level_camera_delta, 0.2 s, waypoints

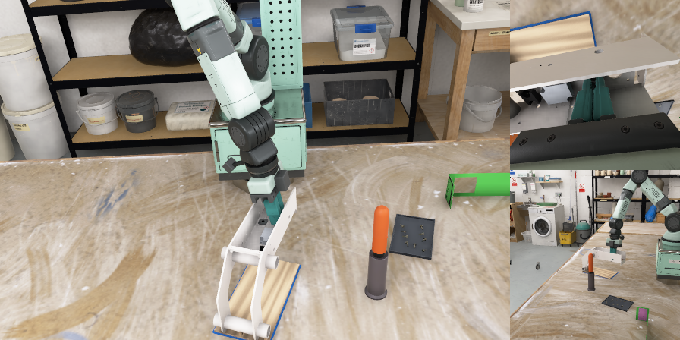R -2 677 863, 18 98 -6, 34 0 94, 6. Camera 1579, -4 54 84, 100 8 0

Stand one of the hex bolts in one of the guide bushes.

R501500500500500500514
